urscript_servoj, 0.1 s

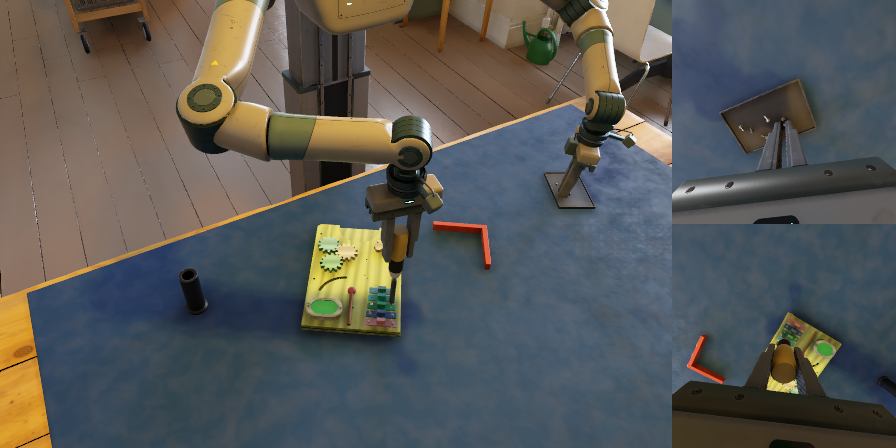R joints 66 39 -76 97 -109 91 68, 615 -223 952, 0 0 -100, -20 -98 0, 34. L joints 35 55 -62 94 64 -74 -98, 504 392 776, -5 -7 -100, 74 -68 1, 8. Torso joints 846. Base. Camera 1206 -673 1736, -64 34 -69, 47 88 0
servoj([1.1440, 0.6785, -1.3287, 1.6910, -1.9032, 1.5820, 1.1804]) # right
rq_move(187) # right
servoj([0.6130, 0.9544, -1.0766, 1.6329, 1.1233, -1.2840, -1.7176]) # left
rq_move(240) # left
set_torso([0.846])
set_base([0.000, 0.000, 0.0000])

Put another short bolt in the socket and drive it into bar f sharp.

servoj([1.1453, 0.6789, -1.3282, 1.6922, -1.9024, 1.5836, 1.1812]) # right
rq_move(254) # right
servoj([0.6140, 0.9524, -1.0767, 1.6301, 1.1243, -1.2850, -1.7189]) # left
rq_move(234) # left
set_base([0.000, 0.000, -0.0003])
